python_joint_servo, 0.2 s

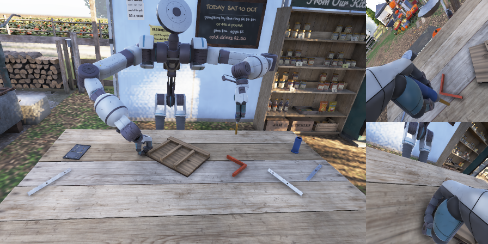R joints 99 41 -109 86 122 -72 -108, 592 -182 -1, -7 -2 -100, -77 63 4, 0, tips 24 50 133, 28 66 135, 9 54 92. L joints 107 75 -85 123 61 -72 39, 636 364 283, -7 19 -98, -98 16 10, 8, tips 23 -37 153, 34 -76 157, 8 -57 152. Torso joints 481. Base. Camera 1712 -74 750, -90 10 -43, 8 100 5
right.servo_j([1.734, 0.723, -1.897, 1.502, 2.132, -1.263, -1.883])
right.gripper.move(0.000)
right.move_thumb(0.024, 0.050, 0.133)
right.move_index(0.028, 0.066, 0.135)
right.move_middle(0.009, 0.054, 0.092)
left.servo_j([1.871, 1.307, -1.482, 2.143, 1.073, -1.255, 0.678])
left.gripper.move(0.008)
left.move_thumb(0.023, -0.037, 0.153)
left.move_index(0.034, -0.076, 0.157)
left.move_middle(0.008, -0.057, 0.152)
torso.move(0.481)
base.move(0.000, 0.000, 0.000)

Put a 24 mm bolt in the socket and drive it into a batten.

right.servo_j([1.733, 0.724, -1.897, 1.501, 2.132, -1.263, -1.885])
right.move_thumb(0.024, 0.051, 0.132)
right.move_index(0.028, 0.064, 0.134)
right.move_middle(0.009, 0.053, 0.089)
left.servo_j([1.872, 1.307, -1.481, 2.143, 1.075, -1.256, 0.677])
left.gripper.move(0.000)
left.move_thumb(0.030, -0.063, 0.145)
left.move_index(0.029, -0.049, 0.146)
left.move_middle(0.008, -0.057, 0.153)
